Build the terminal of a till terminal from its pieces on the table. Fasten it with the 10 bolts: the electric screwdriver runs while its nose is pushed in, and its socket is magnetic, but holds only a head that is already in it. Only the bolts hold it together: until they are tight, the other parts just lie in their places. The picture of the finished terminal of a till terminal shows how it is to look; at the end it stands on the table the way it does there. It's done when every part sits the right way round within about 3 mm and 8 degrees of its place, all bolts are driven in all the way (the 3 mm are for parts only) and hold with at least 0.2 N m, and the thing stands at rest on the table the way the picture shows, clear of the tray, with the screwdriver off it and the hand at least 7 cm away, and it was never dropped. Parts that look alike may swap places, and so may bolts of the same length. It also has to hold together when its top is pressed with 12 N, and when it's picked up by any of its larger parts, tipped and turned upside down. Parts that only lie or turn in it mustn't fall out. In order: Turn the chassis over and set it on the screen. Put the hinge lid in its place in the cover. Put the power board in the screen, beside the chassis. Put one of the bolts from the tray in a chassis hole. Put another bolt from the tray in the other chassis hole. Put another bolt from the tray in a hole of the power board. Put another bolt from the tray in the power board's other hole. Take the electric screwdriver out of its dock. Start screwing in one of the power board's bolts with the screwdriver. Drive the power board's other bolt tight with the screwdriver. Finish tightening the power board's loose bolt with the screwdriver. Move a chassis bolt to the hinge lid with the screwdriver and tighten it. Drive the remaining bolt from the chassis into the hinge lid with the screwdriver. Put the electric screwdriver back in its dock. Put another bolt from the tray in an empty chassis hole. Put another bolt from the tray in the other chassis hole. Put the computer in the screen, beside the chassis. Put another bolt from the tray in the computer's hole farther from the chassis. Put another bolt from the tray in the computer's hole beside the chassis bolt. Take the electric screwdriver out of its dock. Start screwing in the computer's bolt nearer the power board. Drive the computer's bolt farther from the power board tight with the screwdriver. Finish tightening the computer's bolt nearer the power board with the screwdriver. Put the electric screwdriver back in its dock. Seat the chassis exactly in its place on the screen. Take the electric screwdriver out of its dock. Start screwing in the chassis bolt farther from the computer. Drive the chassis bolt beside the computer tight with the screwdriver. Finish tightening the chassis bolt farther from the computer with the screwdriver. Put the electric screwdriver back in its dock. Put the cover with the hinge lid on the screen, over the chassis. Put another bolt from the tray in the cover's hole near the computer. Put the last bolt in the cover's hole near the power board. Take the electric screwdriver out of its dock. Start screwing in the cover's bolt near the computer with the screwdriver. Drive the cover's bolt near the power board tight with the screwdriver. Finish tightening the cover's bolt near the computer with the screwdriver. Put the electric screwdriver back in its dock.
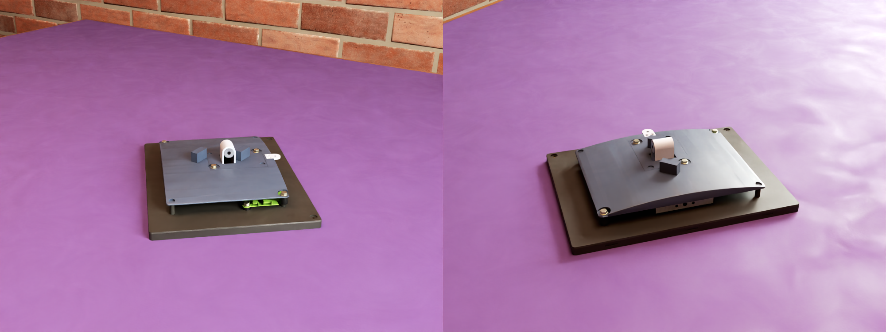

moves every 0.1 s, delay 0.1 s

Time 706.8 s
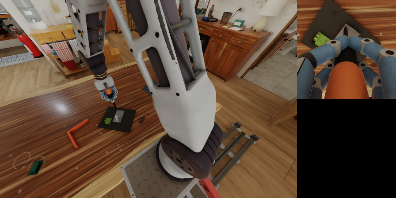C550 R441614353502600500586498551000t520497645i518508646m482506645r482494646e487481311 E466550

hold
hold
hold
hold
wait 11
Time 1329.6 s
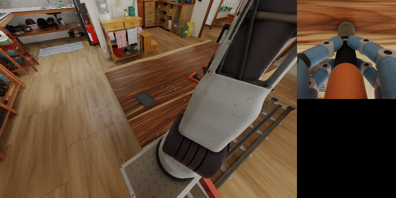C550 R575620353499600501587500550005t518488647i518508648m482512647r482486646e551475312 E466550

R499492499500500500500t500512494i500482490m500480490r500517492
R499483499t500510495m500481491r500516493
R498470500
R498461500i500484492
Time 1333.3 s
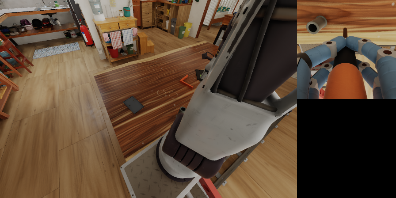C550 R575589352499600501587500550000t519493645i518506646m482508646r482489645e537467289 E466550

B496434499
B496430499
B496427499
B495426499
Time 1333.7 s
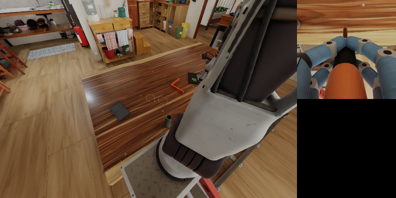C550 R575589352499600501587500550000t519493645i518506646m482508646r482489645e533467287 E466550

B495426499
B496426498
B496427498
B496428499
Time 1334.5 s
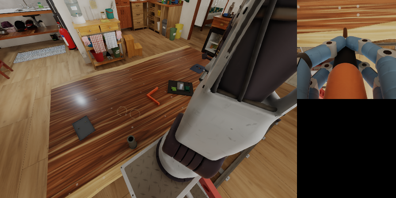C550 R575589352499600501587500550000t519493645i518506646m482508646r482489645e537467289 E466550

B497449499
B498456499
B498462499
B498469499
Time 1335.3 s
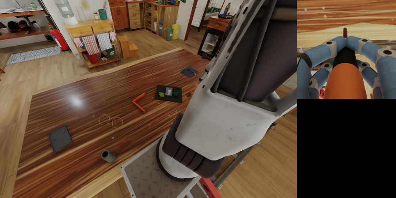C550 R575589352499600501587500550000t519493645i518506646m482508646r482489645e536467289 E466550

hold
hold
hold
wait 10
R497500505
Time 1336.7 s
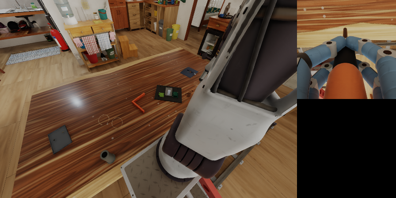C550 R575589352499600501587500550000t519493645i518506646m482508646r482489645e537467289 E466550

R494502511499499500500
R486505523497498499500
R478508534495496498500
R471512545493494497500
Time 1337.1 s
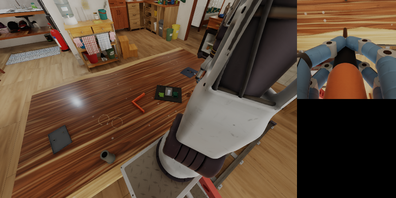C550 R569591361501600497585501553000t519493645i518506646m482508646r482489645e538469297 E466550

R468514551492493495500
R463515554492492493500
R459513553492491491500
R454514550493491488500
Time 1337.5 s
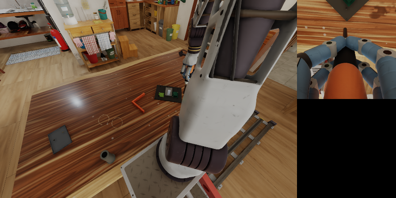C550 R555597382512598485579500562000t519493645i518506646m482508646r482489645e535476320 E466550

R452516547495491487500
R453518544497492487500
R457519541499493488500
R461520538500495491500
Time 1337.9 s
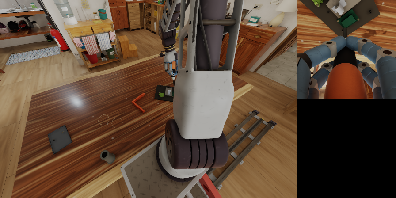C550 R536605401532593482570489571000t519493645i518505646m482507646r482489645e522488339 E466550

R465520536501496494500
R473519531501497496500
R481516523
R491513513
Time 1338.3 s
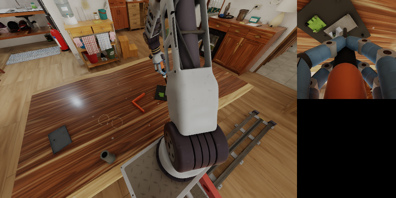C550 R525613414539590484566484574000t519493645i518505646m482507646r482489645e514499350 E466550

R497510505
R500506501
hold
hold
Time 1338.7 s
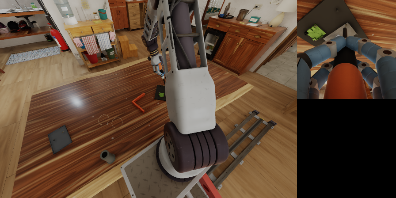C550 R524616416539591484566484574000t519493645i518505646m482507646r482489645e513501352 E466550

hold
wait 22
R499499500501500499500
R498499499502499498500
R496499497503498497500
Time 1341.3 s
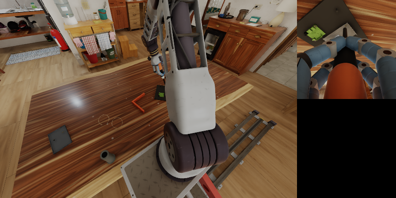C550 R524616415540590486565483574000t519493645i518505646m482507646r482489645e513501352 E466550

R495499496504497497500
R495499497504498497500
hold
hold
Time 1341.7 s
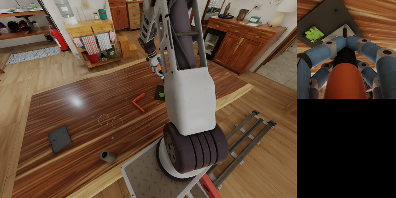C550 R522616414544589491563476574000t519493645i518505646m482507646r482489645e511499350 E466550

hold
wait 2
R502500499
R502502499
R501504500
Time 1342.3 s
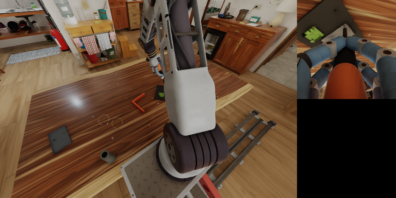C550 R523616414544589491563477574000t519493645i518505646m482507646r482489645e511499350 E466550

R500506500
R500505500e499505499
R500502499
hold
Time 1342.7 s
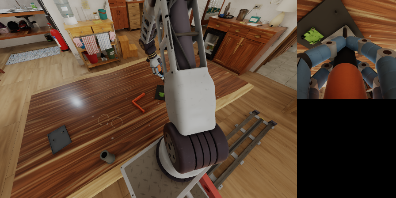C550 R523617414544589491563476574000t519493645i518505646m482507646r482489645e511498350 E466550

hold
hold
hold
hold
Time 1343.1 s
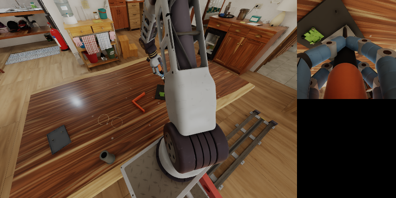C550 R523616413544589491563477574000t519493645i518505646m482507646r482489645e511498349 E466550

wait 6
R500499501499499500500
R500499502
hold
hold
hold
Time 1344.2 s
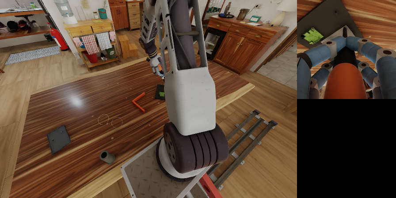C550 R523616414544589491562477575000t519493645i518505646m482507646r482489645e511499350 E466550

hold
hold
R499500500
R499501500
R500502500
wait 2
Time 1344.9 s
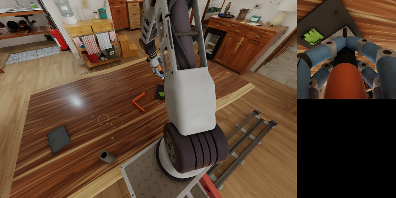C550 R523617414544589491562477575000t519493645i518505646m482507646r482489645e511499350 E466550

hold
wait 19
R499501500
R499502500
R500501500
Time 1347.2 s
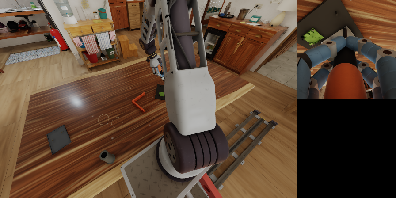C550 R523618414544589491562477575000t519493645i518505646m482507646r482489645e511499350 E466550

hold
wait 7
R500500500
hold
hold
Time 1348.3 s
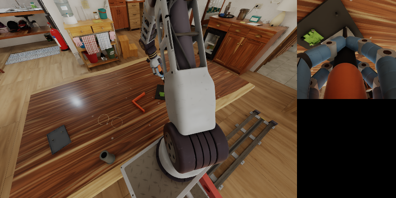C550 R523618414544589491562477575000t519493645i518505646m482507646r482489645e511499350 E466550

hold
hold
hold
hold
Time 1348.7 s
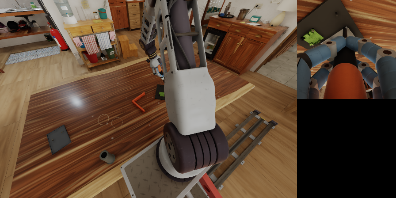C550 R523618414544589491562477575000t519493645i518505646m482507646r482489645e511499351 E466550

hold
hold
hold
hold
